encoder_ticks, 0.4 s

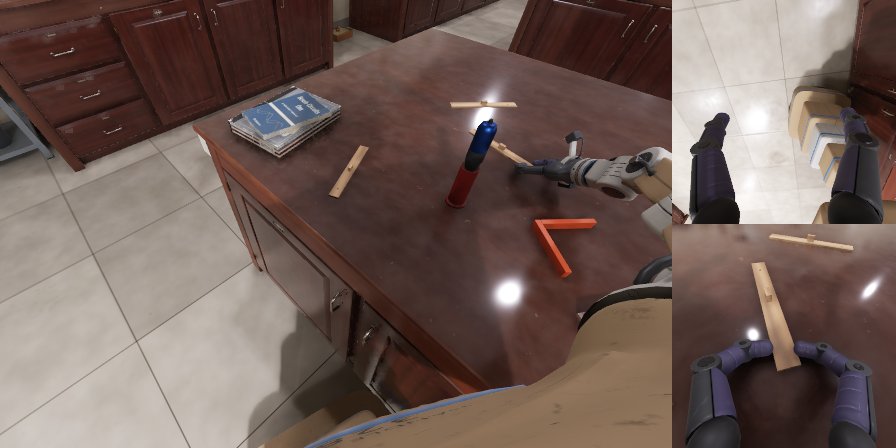R joints 18 65 -8 29 -30 25 137, 418 -785 6, 83 -20 -52, -23 -97 0, 21, tips 0 -20 130, 0 18 130. L joints 137 40 -128 91 -84 32 -128, 413 370 223, 0 0 -100, 18 -98 0, 126, tips 0 75 146, 0 -74 147. Torso joints 412. Base. Head -28 50. Camera 97 -38 517, 56 -30 -77, -47 -88 0
2248,2783,1954,2378,1708,2333,3607,21,0,-20,130,0,18,130,3612,2499,597,3082,1094,2417,594,126,0,75,146,0,-74,147,412,0,0,2048,1730,2618

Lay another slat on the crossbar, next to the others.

2053,2810,2124,2564,1628,2268,3607,5,0,-13,126,0,7,125,3612,2499,597,3082,1094,2417,594,126,0,75,146,0,-74,147,412,0,0,2048,1730,2618
